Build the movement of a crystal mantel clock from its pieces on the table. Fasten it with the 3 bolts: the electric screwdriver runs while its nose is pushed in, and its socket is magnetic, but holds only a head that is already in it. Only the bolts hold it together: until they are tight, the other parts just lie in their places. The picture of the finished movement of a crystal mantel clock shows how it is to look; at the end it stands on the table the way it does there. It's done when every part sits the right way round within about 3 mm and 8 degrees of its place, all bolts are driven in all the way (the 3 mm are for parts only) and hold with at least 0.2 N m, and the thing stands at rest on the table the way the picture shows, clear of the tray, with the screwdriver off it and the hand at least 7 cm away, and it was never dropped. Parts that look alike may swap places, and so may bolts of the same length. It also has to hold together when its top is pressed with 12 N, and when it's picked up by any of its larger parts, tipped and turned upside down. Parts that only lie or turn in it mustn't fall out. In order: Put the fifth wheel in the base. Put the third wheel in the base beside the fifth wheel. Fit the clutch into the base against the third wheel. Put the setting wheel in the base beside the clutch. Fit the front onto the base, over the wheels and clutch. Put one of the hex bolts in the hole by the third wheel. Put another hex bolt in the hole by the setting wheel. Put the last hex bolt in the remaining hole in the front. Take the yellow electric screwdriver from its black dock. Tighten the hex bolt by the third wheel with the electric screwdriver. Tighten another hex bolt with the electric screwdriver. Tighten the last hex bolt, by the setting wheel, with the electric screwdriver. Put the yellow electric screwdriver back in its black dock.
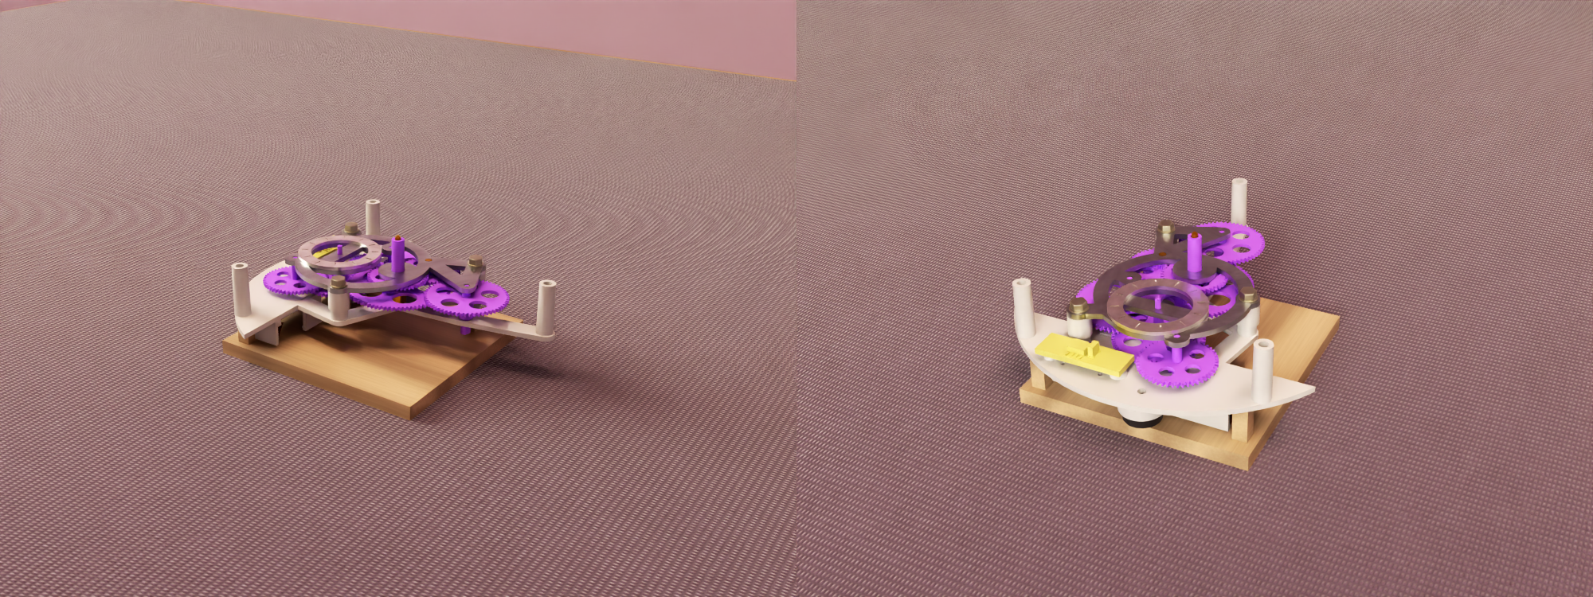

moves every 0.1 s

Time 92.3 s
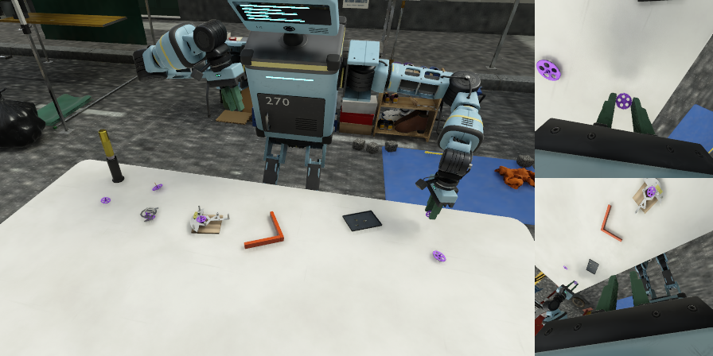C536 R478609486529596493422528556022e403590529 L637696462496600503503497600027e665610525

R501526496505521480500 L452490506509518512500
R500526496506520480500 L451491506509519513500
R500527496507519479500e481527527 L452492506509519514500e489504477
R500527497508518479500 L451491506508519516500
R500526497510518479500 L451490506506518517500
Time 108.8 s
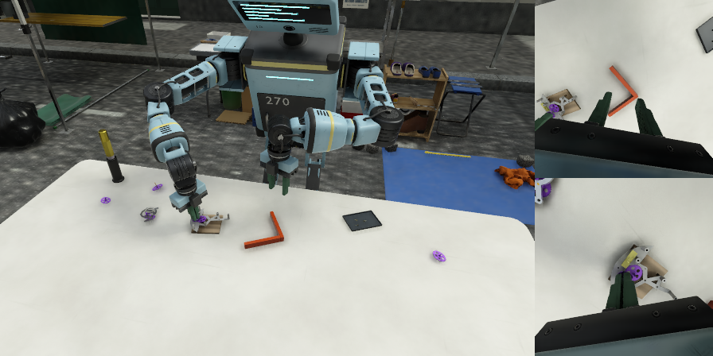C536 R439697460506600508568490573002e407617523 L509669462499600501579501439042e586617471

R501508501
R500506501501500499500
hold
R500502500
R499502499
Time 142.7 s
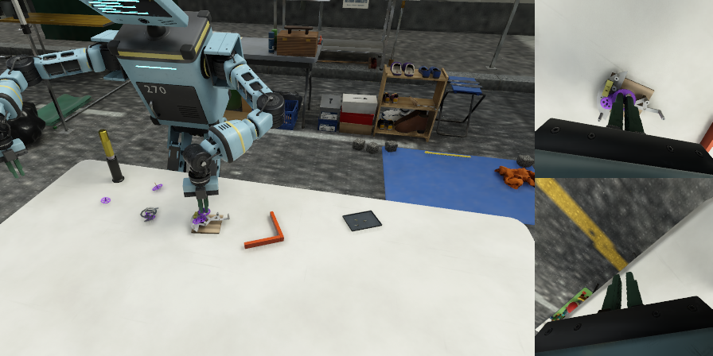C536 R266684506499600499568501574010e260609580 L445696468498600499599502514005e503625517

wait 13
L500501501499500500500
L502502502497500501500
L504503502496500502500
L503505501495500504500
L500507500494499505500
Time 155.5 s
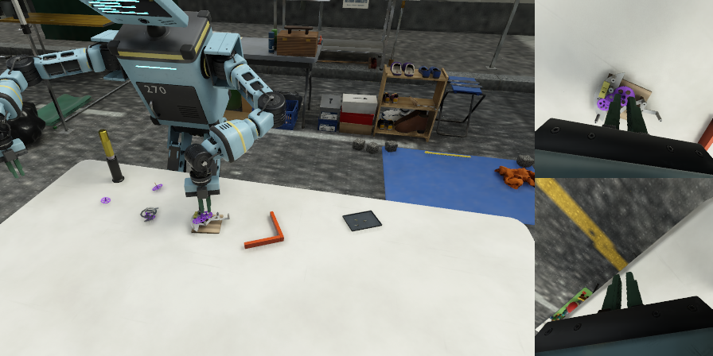C536 R266684505499600499568501574010e260609580 L446696469499600499599501514013e504624518

L492482506500506498500
L482487513499513497500
L472494521499520495500
L465498527499524493500
L461501529499526492500e472500485
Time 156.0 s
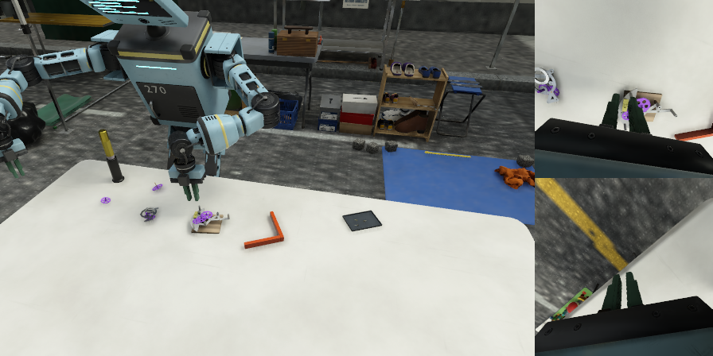C536 R266684506499600499568501574010e260609580 L433692480508600496598492481017e499623514

L460503530500527492500
L462504530501527492500
L463505530502527492500
L462504530503527491500e456502487
L461504531503527491500
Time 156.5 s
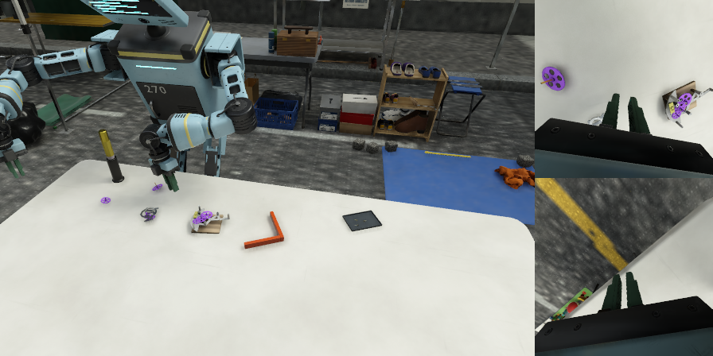C536 R266684506499600499568501574010e260609580 L412694496520598491573479435017e478625507

L460504532503527491500
L460504531504526491500
L461504530505526490500e444501499
L464504527505524491500
L470503523505520492500
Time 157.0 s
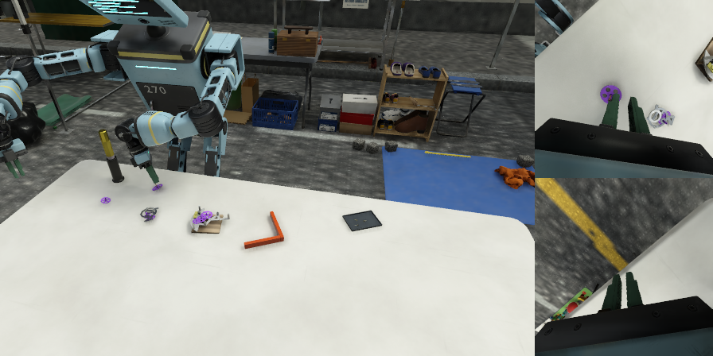C536 R266684506499600499568501574010e260609580 L391696512532594486530476407017e449626505

L479503517504514494500
L489502509502508497500
L496501503
L499500501
hold
hold
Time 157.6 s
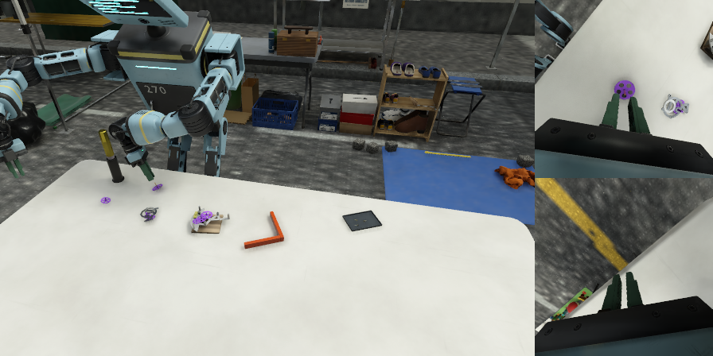C536 R266684505499600499568501574010e260609580 L387696516534593485519478404017e440627507

hold
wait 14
L501503499
L503506499
L505510498501499501500
L506513498
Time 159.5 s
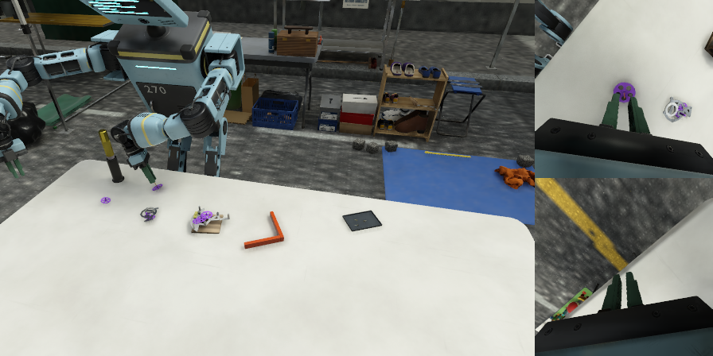C536 R266684506499600499568501574010e260609580 L388699515534593486520479404017e442628507

L506513498
L505510499
L503507499
L501505499
hold
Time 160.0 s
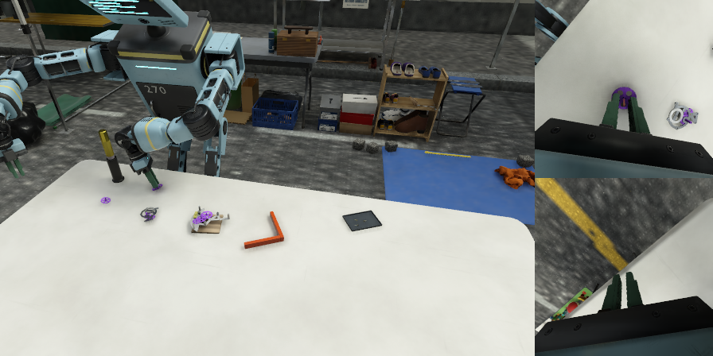C536 R266684506499600499568501574010e260609580 L390704515534593487520479404017e444631507

hold
L500500501500500500483
L500500500
hold
hold
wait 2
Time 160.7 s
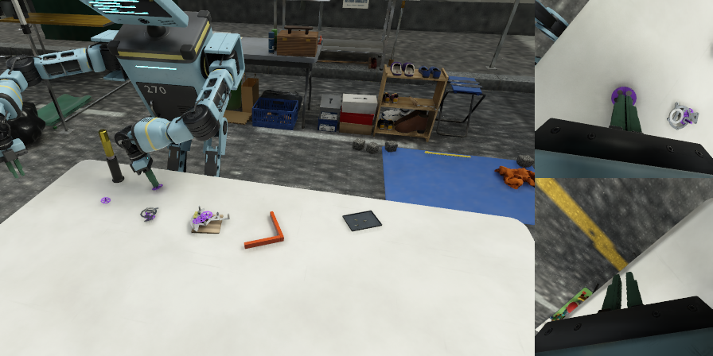C536 R266684506499600499568501574010e260609580 L390704515534593487520479404000e444631507

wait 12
L500500500500500500517
hold
hold
hold
hold
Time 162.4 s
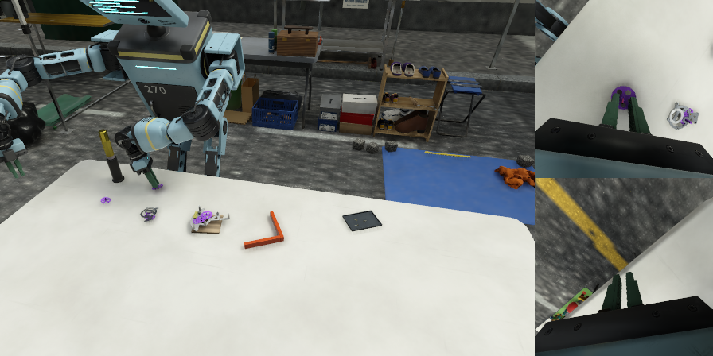C536 R266684506499600499568501574010e260609580 L390704515534593487520479404017e444631507

hold
hold
hold
L499499500
L498495501
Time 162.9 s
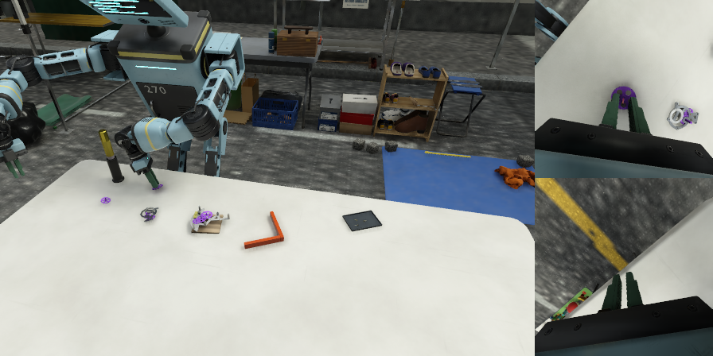C536 R266684505499600499568501574010e260609580 L390704515534593487520479404017e444631507

L497491502
L495487502
L494485502
L495486502e495490498
L497490501
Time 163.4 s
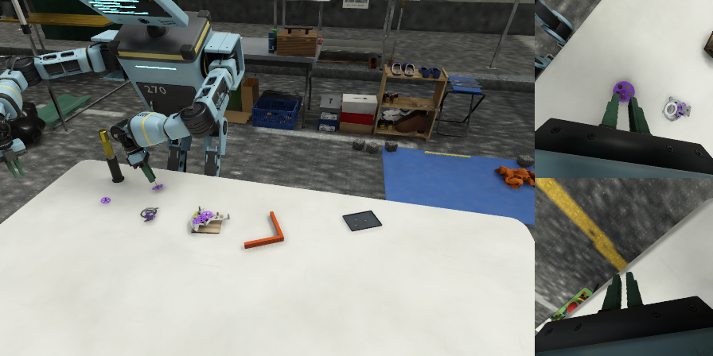C536 R266684506499600499568501574010e260609580 L388698516533593487520479404017e442627507

L498495501
L499498500
hold
hold
hold
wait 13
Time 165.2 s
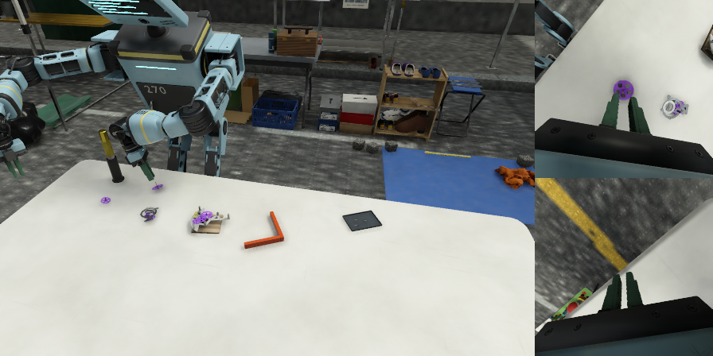C536 R266684506499600499568501574010e260609580 L387696516534593487520479404017e441626507

L501502501498501501500
L503505501495502503500
L505509501493502505500
L506512500493502505500
L506513499496502503500
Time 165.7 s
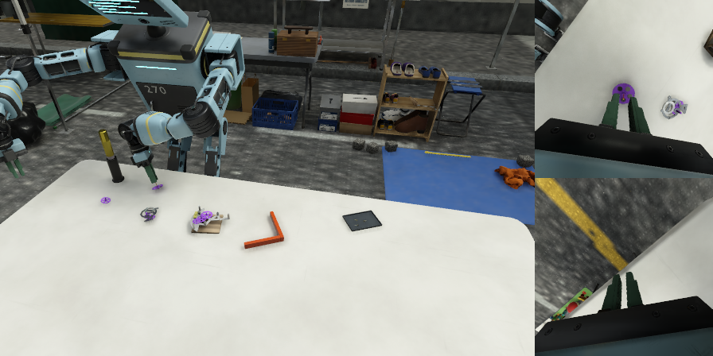C536 R266684506499600499568501574010e260609580 L389700516527593476518471406017e444628506

L505513498
L503510497
L501507498
L501503499
hold
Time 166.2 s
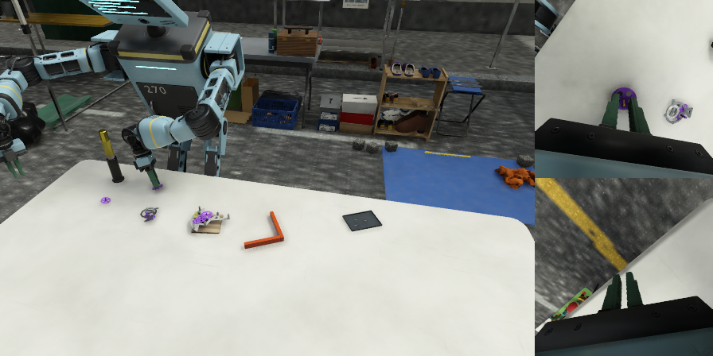C536 R266684506499600499568501574010e260609580 L391704515526593476518471406017e446630507

hold
L499500500499500500483
hold
L500500500500500500500
hold
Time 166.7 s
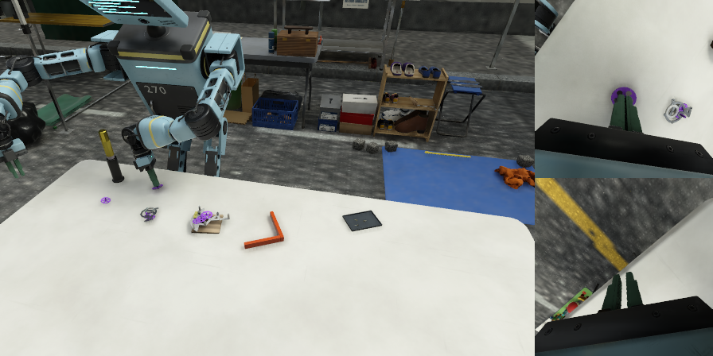C536 R266684506499600499568501574010e260609580 L390704515526593475518470406001e446630507

hold
hold
hold
hold
hold
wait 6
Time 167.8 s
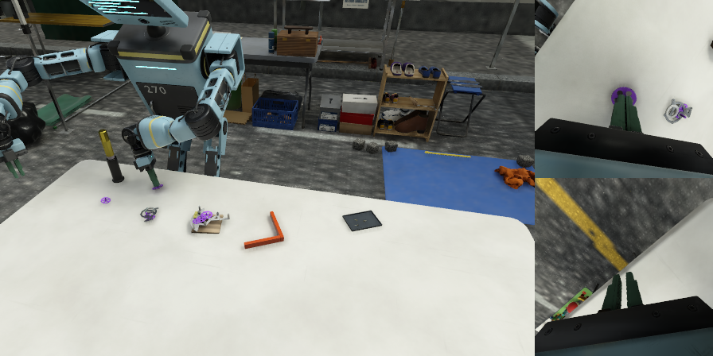C536 R266684506499600499568501574010e260609580 L390704515526593475518470406000e446630507

hold
hold
L500500500500500500516
hold
hold
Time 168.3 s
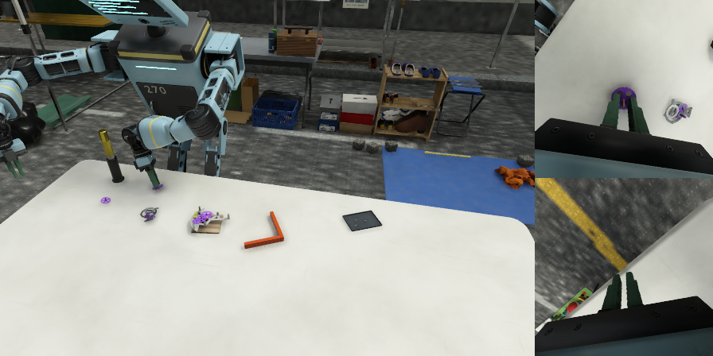C536 R266684505499600499568501574010e260609580 L390704515526593475518470406017e446630507

hold
hold
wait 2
L500499500
L499496501
L498492502
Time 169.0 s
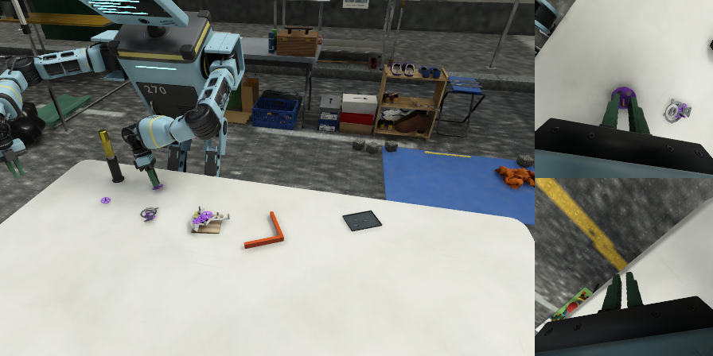C536 R266684505499600499568501574010e260609580 L390703515526593475518470406017e446630507

L496488504
L495485505
L495486504
L496490503
L498495502
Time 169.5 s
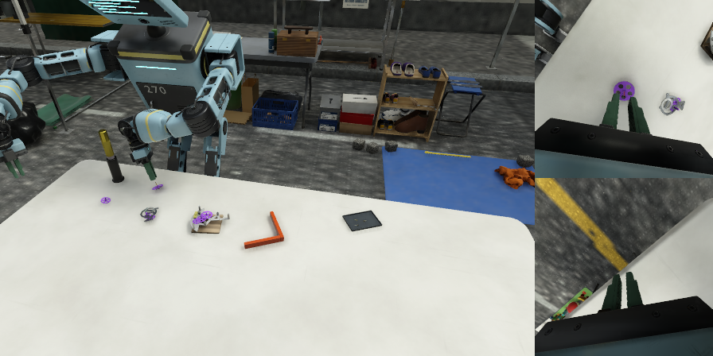C536 R266684506499600499568501574010e260609580 L388697517526593475518470406017e444627506

L500498501
hold
hold
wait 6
L500501500
L501504499
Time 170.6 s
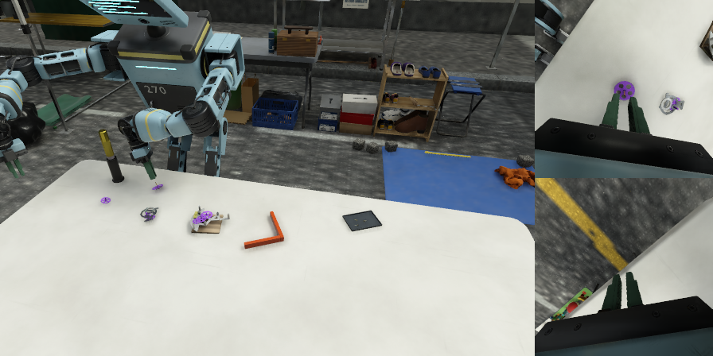C536 R266684506499600499568501574010e260609580 L388696517526593475518470406017e444627506

L502508497500499499500
L504513496
L505515496e503504501
L504513496501500500500
L503509497
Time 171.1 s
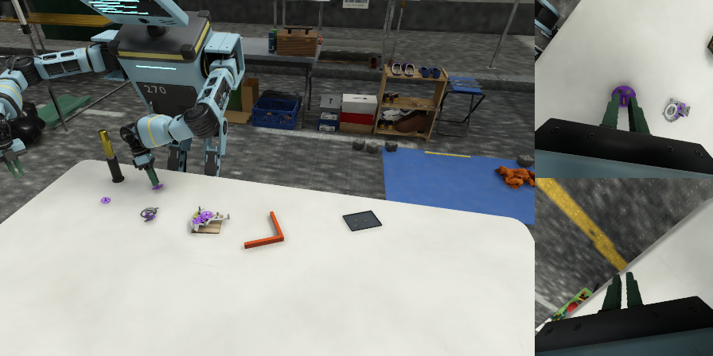C536 R266684505499600499568501574010e260609580 L390703515528593476519471406017e445629507

L501506499
hold
hold
L500500500500500500483
hold
hold
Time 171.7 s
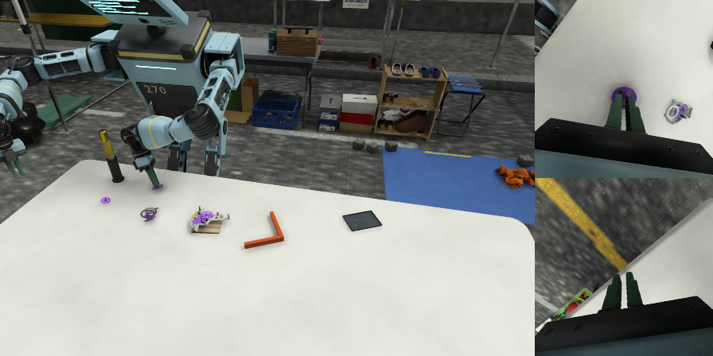C536 R266684506499600499568501574010e260609580 L390704515527593476519471406002e445630507

hold
hold
hold
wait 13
L500500500500500500517
hold
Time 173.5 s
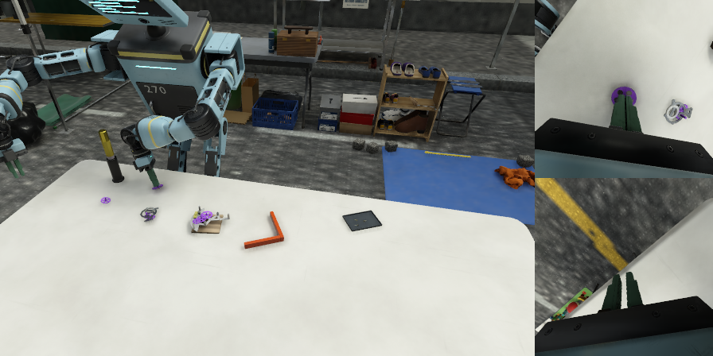C536 R266684506499600499568501574010e260609580 L390704515527593476519471406003e445630507

hold
hold
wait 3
L500499500
L500497501
L499493502
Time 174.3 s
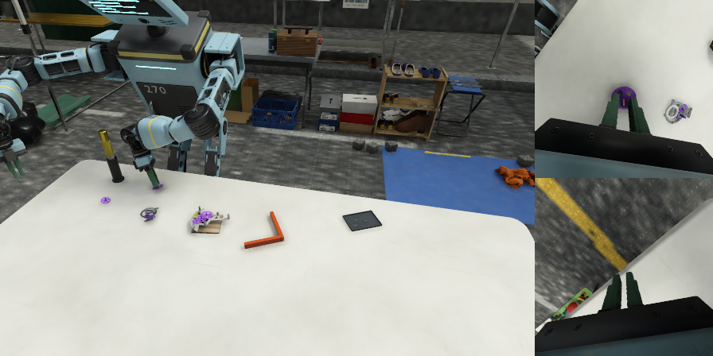C536 R266684505499600499568501574010e260609580 L390703515527593476519471406017e445630507

L497489502
L495485503
L496485503
L497489503
L497494502
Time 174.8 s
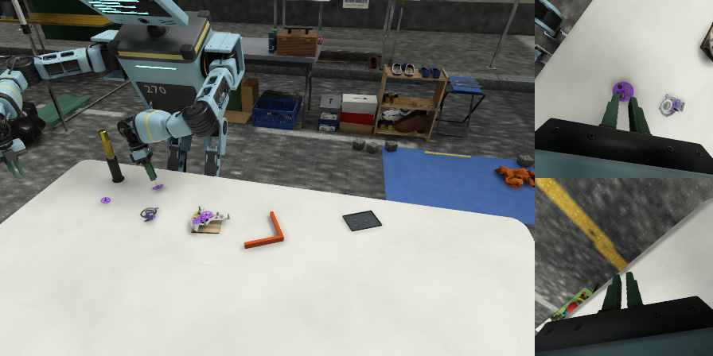C536 R266684506499600499568501574010e260609580 L389697516527593476519471406017e444627506

L498497500
hold
hold
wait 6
L501501500
L502504500
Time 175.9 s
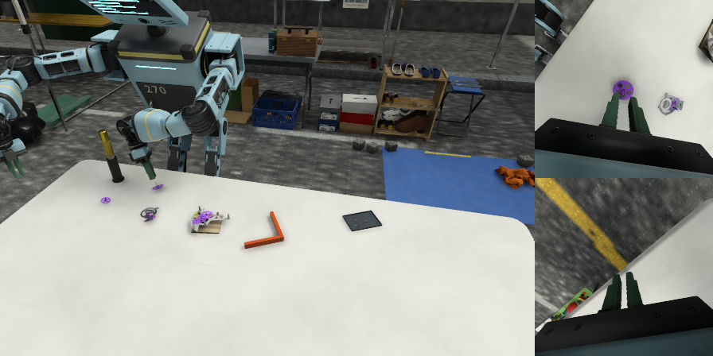C536 R266684506499600499568501574010e260609580 L388696517527593476519471406017e444627506

L503508499499500501500
L504512497
L504515497
L503514498
L503510498
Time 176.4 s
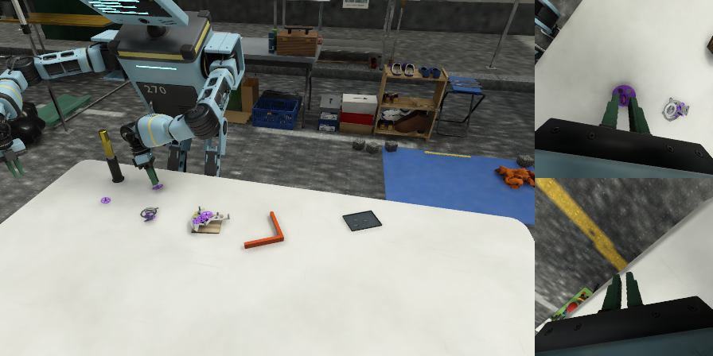C536 R266684505499600499568501574010e260609580 L390702516527593476519470406017e446630507

L502505499
L501502499
L500501500
hold
L500500500500501500483
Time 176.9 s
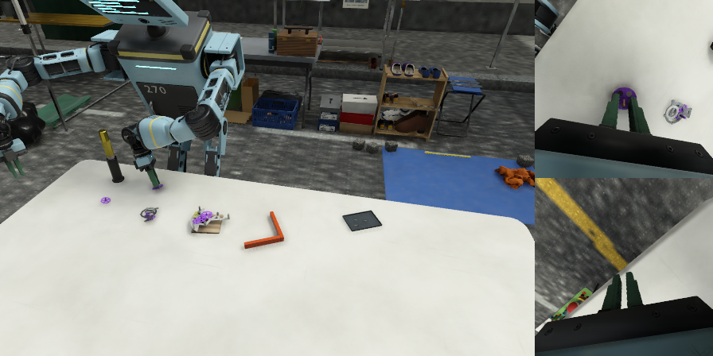C536 R266684505499600499568501574010e260609580 L390704515527593476519470406017e446631507

Le499496499
hold
hold
hold
hold
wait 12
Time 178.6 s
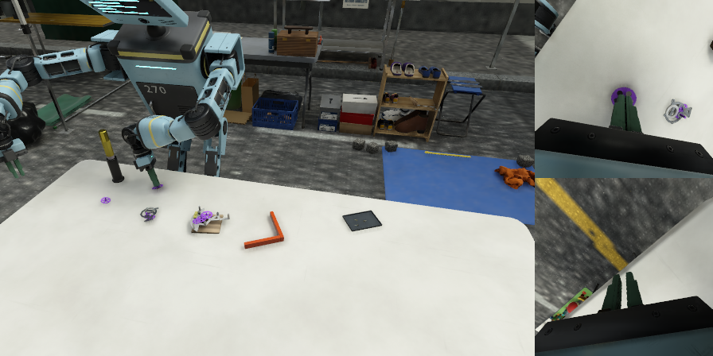C536 R266684505499600499568501574010e260609580 L390704515526593475518470406000e446630507

L500500500500499500517
hold
L499500500500500500500
hold
L500500500
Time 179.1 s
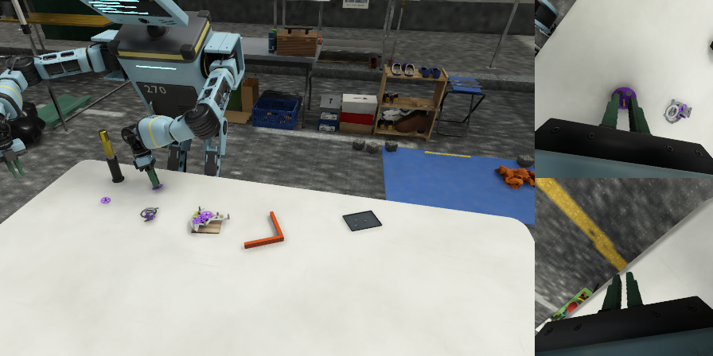C536 R266684506499600499568501574010e260609580 L390704515527593476519470406017e446630507

hold
hold
hold
L500499500
L499494501
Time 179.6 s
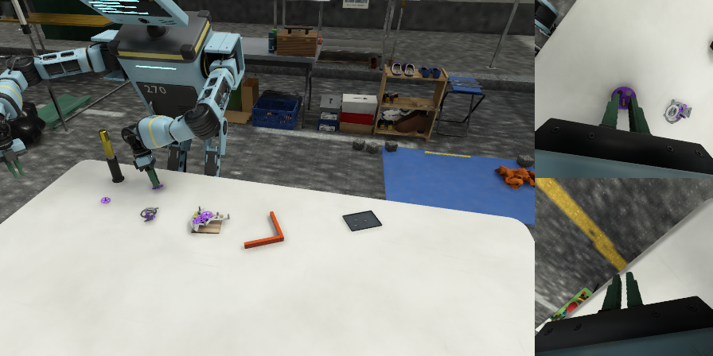C536 R266684506499600499568501574010e260609580 L390704515527593476519470406017e446630507

L497490502
L496487504
L495485505
L496487504
L497492503
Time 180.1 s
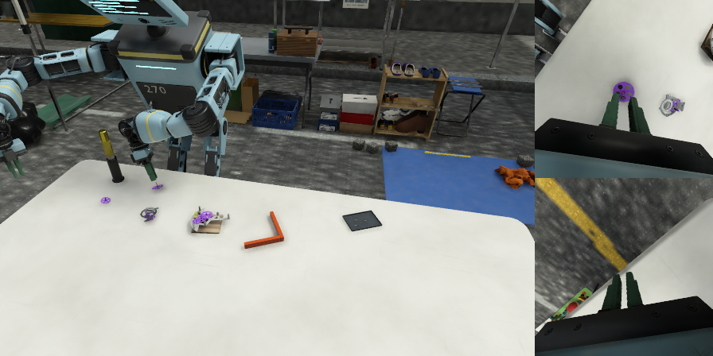C536 R266684506499600499568501574010e260609580 L388697517527593475519470406017e444627506

L499496501
hold
hold
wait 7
L500502500499500501500
L501505500498501502500
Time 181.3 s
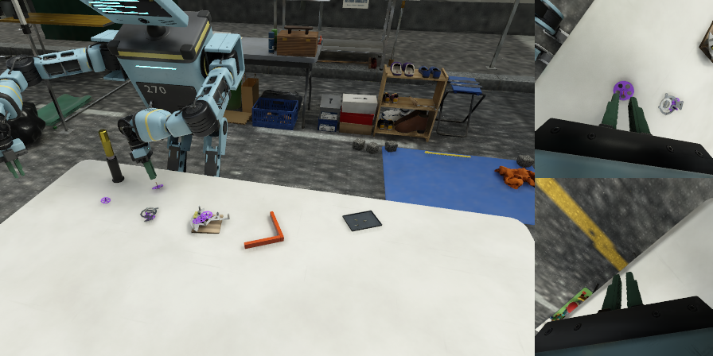C536 R266684505499600499568501574010e260609580 L388696517526593475519470407017e444627506

L503509499498501502500
L504514497498500502500
L504515497499500502500
L504513497
L502508497
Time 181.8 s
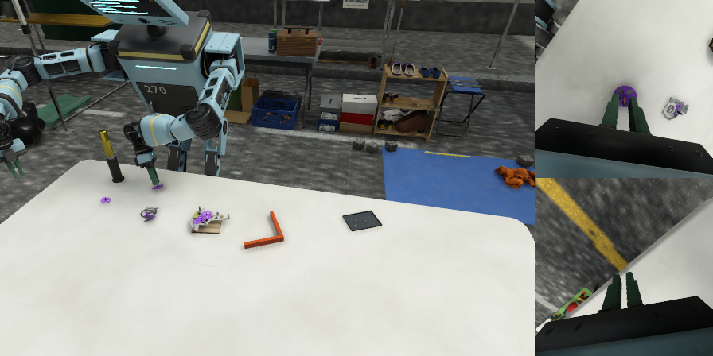C536 R266684505499600499568501574010e260609580 L390703516523593472519468407017e447630507

L501504498
L501502499
hold
hold
L500500500500500500483
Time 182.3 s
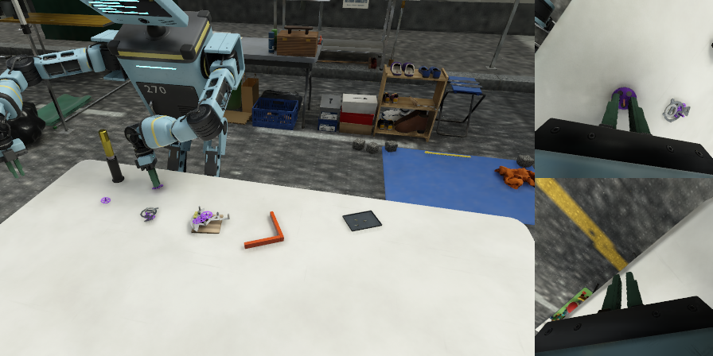C536 R266684505499600499568501574010e260609580 L390704515523593472519468407017e447630507

hold
hold
hold
hold
hold
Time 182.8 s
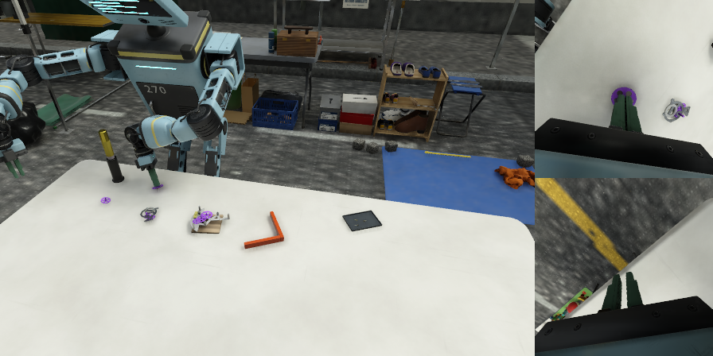C536 R266684506499600499568501574010e260609580 L390704515523593472519468407001e447630507

hold
hold
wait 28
L500499500
L500496500
L500490499
